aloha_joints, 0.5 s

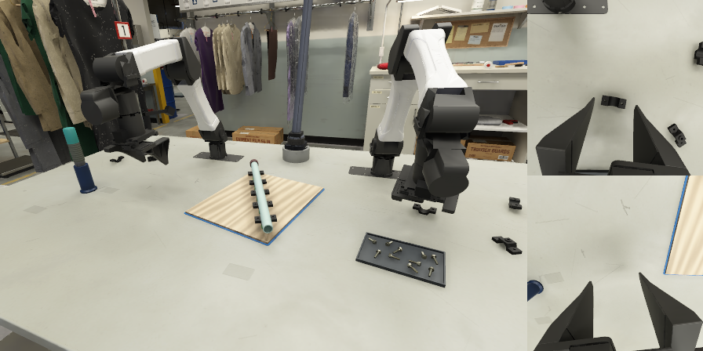R joints 1 29 70 85 90 0, 399 -296 114, -7 0 -100, -1 100 0, 75. L joints -12 25 97 81 100 -24, 287 397 63, -40 10 -91, 25 97 -1, 64. Camera 971 268 381, -84 -35 -41, -37 93 -4
[-0.208, 0.432, 1.690, 1.411, 1.751, -0.425, 0.86, 0.011, 0.505, 1.230, 1.475, 1.569, -0.002, 1.00]

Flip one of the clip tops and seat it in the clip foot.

[-0.208, 0.434, 1.701, 1.396, 1.751, -0.425, 0.86, 0.011, 0.505, 1.230, 1.475, 1.569, -0.002, 1.00]
